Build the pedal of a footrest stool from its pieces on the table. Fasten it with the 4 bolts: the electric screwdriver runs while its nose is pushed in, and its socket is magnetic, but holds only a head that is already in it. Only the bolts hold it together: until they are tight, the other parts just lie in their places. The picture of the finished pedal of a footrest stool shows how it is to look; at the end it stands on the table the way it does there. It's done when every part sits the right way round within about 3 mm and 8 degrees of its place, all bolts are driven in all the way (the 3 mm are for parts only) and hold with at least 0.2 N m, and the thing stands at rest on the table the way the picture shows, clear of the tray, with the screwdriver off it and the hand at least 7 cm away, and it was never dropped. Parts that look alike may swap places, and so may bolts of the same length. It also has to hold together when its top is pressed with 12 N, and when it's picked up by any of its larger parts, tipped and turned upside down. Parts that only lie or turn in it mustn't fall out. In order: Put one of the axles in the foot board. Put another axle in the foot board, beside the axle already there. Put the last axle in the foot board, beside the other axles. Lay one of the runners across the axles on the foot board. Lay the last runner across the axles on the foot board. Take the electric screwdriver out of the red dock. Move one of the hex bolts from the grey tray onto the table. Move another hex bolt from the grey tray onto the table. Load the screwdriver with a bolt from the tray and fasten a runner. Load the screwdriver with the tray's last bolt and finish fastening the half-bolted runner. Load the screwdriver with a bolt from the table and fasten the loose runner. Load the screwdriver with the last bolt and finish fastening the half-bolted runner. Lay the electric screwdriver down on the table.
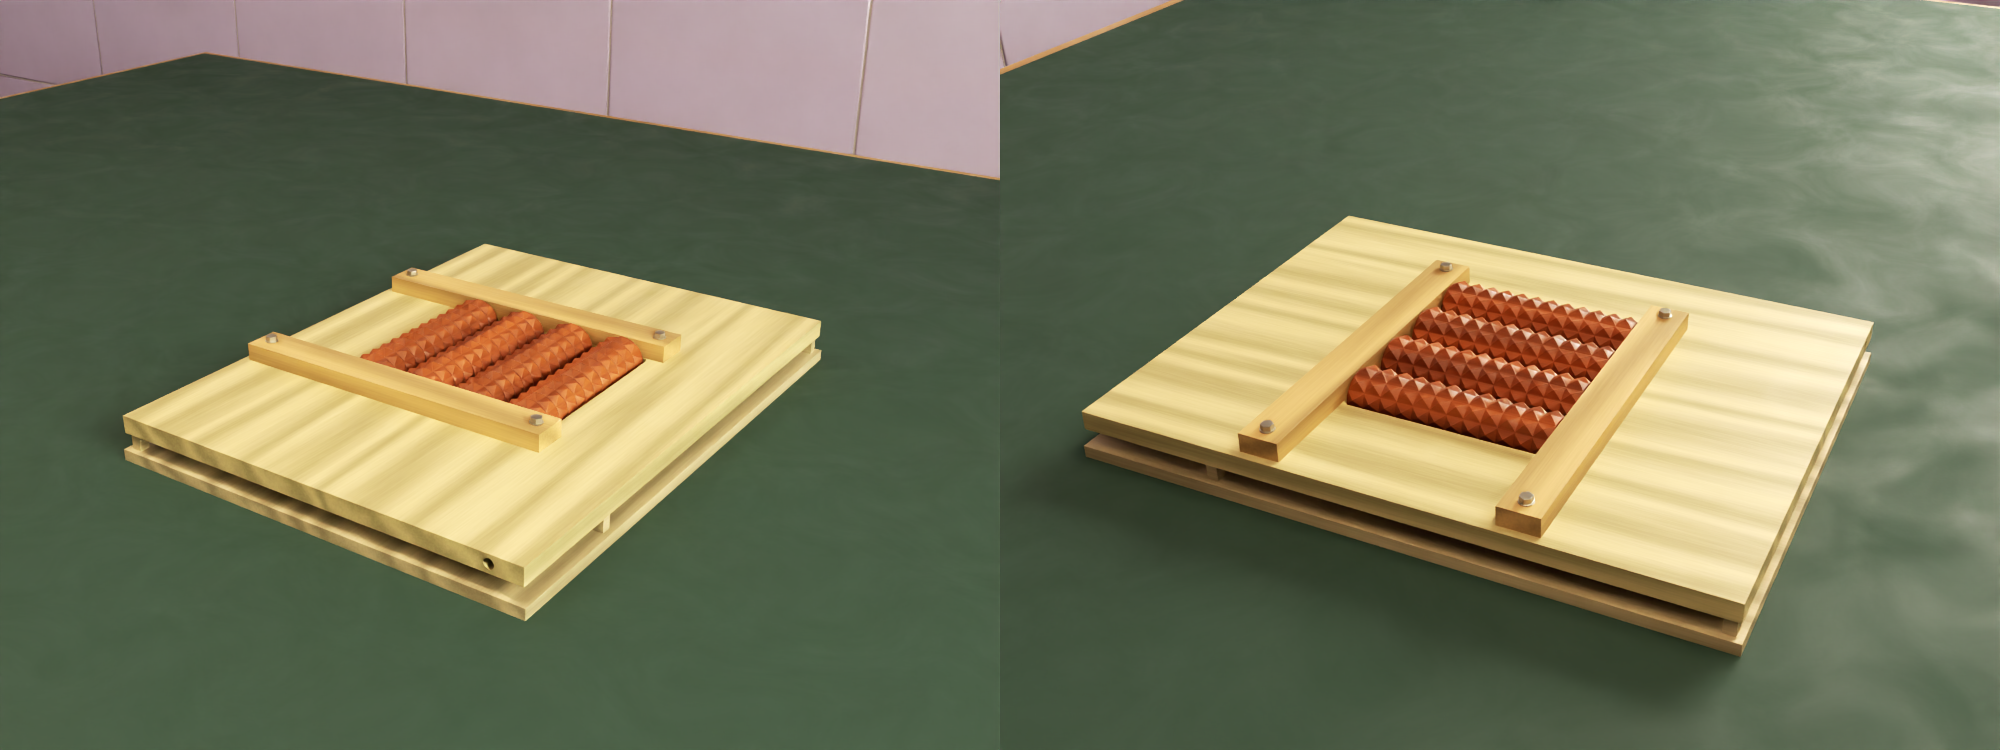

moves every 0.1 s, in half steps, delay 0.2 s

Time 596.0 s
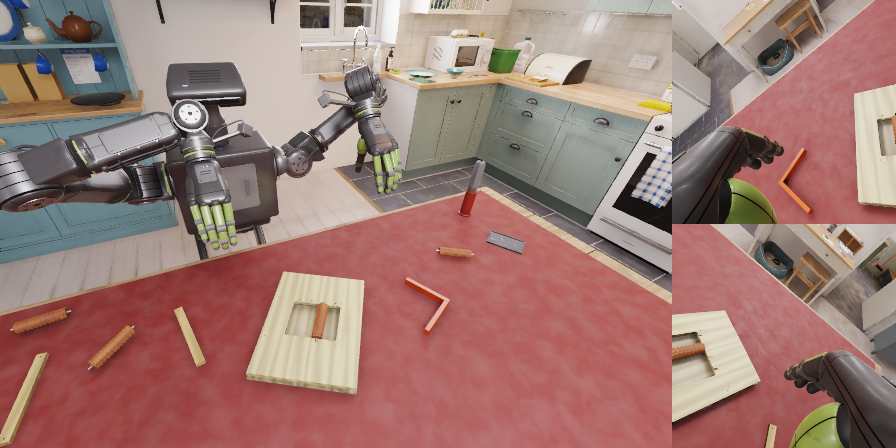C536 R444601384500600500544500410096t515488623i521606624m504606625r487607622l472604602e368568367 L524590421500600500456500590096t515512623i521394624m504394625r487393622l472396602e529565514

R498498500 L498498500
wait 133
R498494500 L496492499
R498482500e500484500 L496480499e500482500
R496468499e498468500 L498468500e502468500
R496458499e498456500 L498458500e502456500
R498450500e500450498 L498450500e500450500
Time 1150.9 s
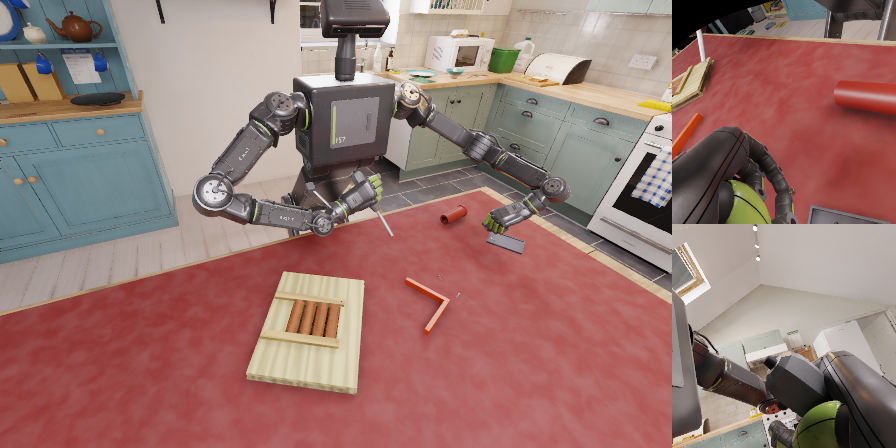C536 R532615466549509587566431470000t516541622i517568624m506543577r490538574l478536571e427602416 L635658460495599516600504508000t518460606i519447607m507455563r490457556l478458551e629606516

L405494463525474507500
L407492463525474509500
L407494465525474509500
L411494468522474511500
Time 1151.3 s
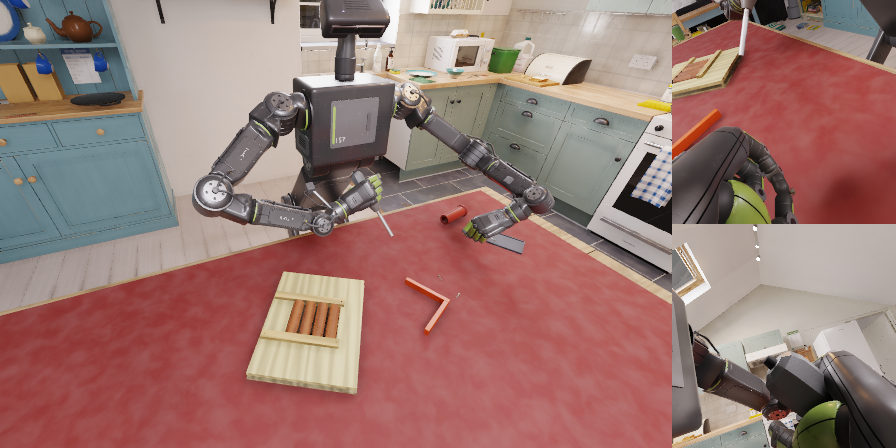C536 R532615466549509587566431470000t516541622i517568624m506543577r490538574l478536571e427602416 L613657452486594532596505528000t518460606i519447607m507455563r490457556l478458551e625611511

L416494471522474513500
L418494473522474514500
L418496473521476516500t500494497
L418498473521476516500
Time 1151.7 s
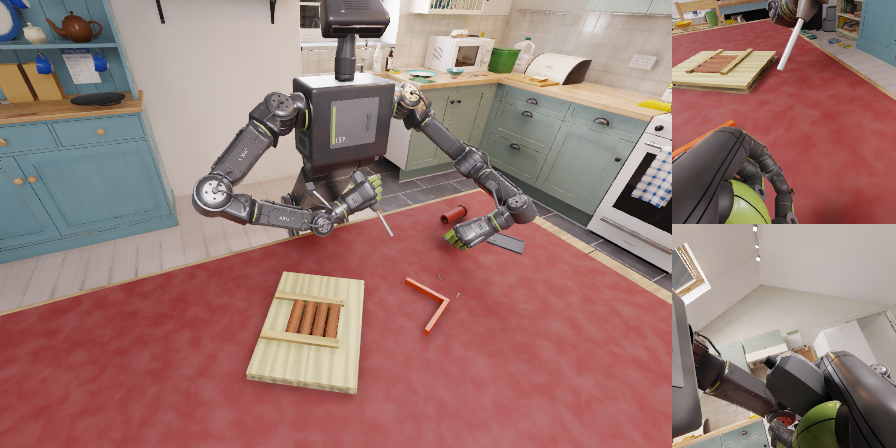C536 R532615466549509587566431470000t516541622i517568624m506543577r490538574l478536571e427602416 L596656445473586543589505545000t518460606i519447607m507455563r490457556l478458551e620616505

L418500473521474516500e474524489
L417500475521474516500
L419500478519476516500
L420498480519478516500
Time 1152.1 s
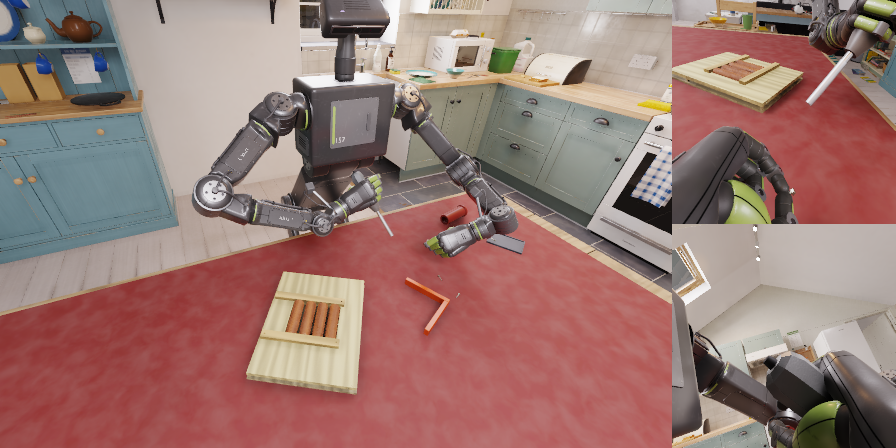C536 R531615466549509587566431470000t516541622i517568624m506543577r490538574l478536571e427602416 L577655439455574550578506562000t518460606i519447608m507455563r490457556l478458551e614622502

L426496483518478514500
L439490490512484511500
L455486499509488508500
L471486504
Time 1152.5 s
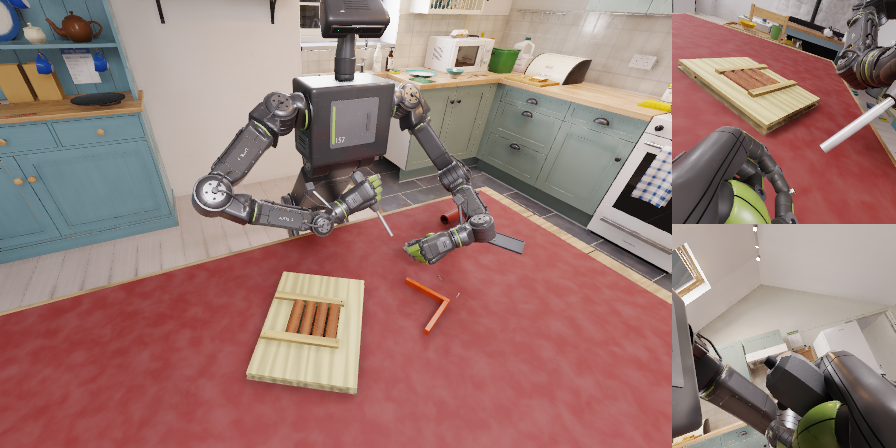C536 R531615466549509587566431470000t516541622i517568624m506543577r490538574l478536571e427602416 L556654434436557551564504577000t518460606i519447608m507455563r490457556l478458551e607628501

L484488507
hold
hold
hold
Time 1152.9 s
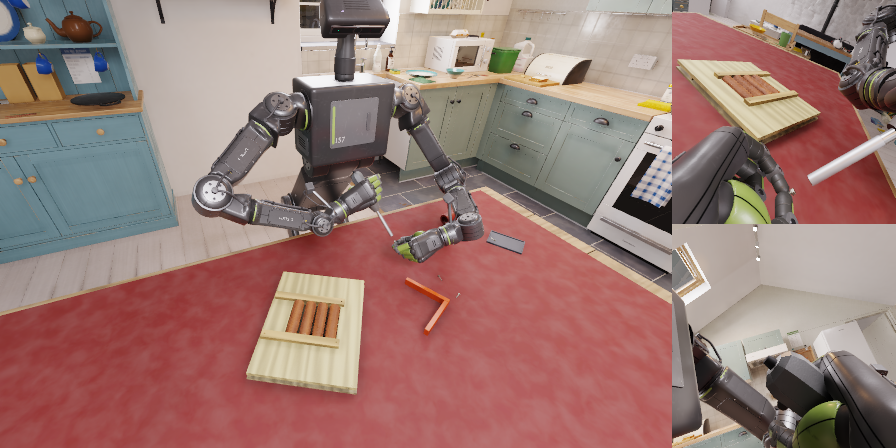C536 R531615466549509587566431470000t516541622i517568624m506543577r490538574l478536571e427602416 L549652434431553550560502580000t518460606i519447608m507455563r490457556l478458551e606630503

hold
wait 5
Li502507495
hold
Li501507495
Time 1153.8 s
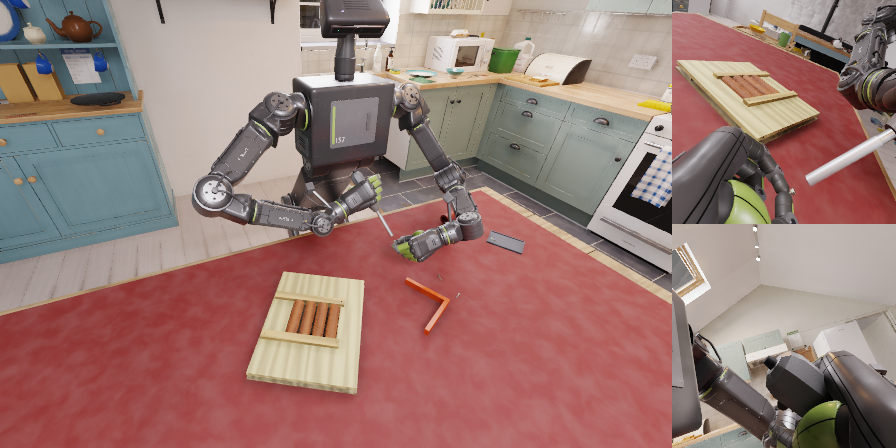C536 R531615466549509587566431470000t516541622i517568624m506543577r490538574l478536571e427602416 L549652434431553550560503580000t518460606i519447608m507455563r490457556l478458551e606630503

hold
Lt502493497
hold
hold
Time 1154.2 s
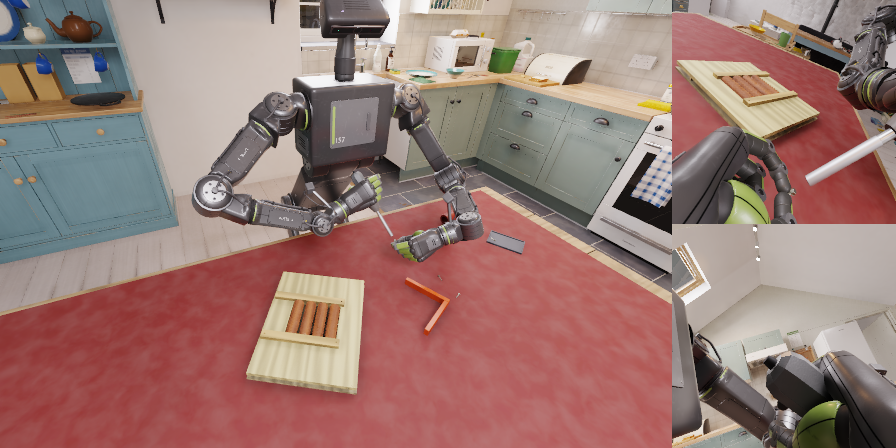C536 R531615466549509587566431470000t516541622i517568624m506543577r490538574l478536571e427602416 L549652434431553550560503580000t517460606i521447607m507455563r490457556l478458551e606630503

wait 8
Lt503493496
hold
hold
hold
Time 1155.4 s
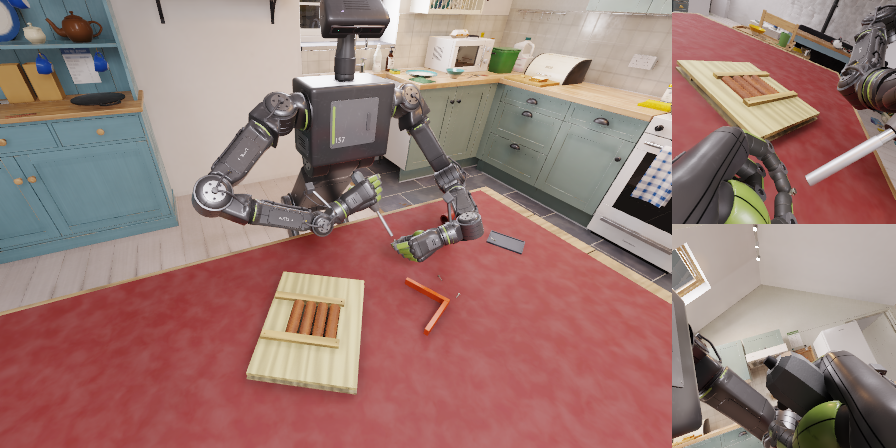C536 R531615466549509587566431470000t516541622i517568624m506543577r490538574l478536571e427602416 L549652434431553550560503580000t517460606i521447608m507455563r490457556l478458551e606630503

hold
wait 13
L500496502t503490494i501510493l500500501
L497490504t503486491i501513490
L495486503
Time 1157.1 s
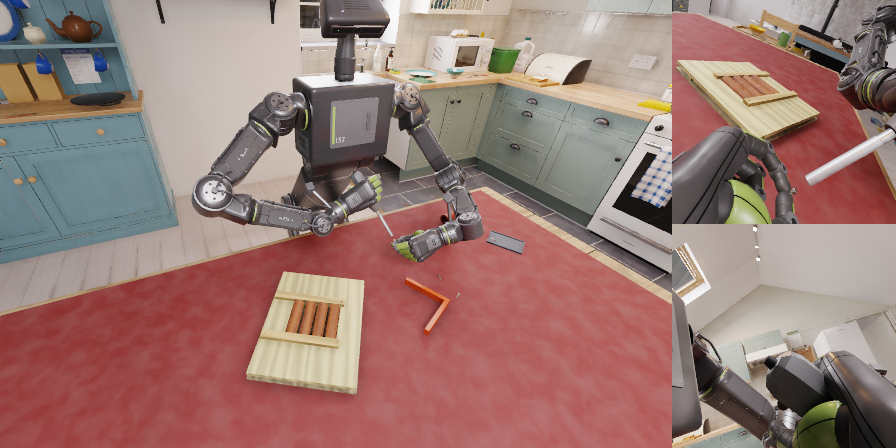C536 R531615466549509587566431470000t516541622i517568624m506543577r490538574l478536571e427602416 L549652434431553550560503580000t518460606i521447608m507455563r490457556l478458551e606630503

L493486505i503513491
L493488507
L495492507l500500499
L497494505
